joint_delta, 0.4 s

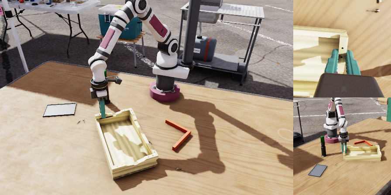R joints 30 38 103 -12 46 10, 355 -203 69, 1 0 -100, -78 -62 -1, 13. Camera 1044 201 688, -79 -23 -56, -29 96 2

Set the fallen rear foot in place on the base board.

R499506505497485511487
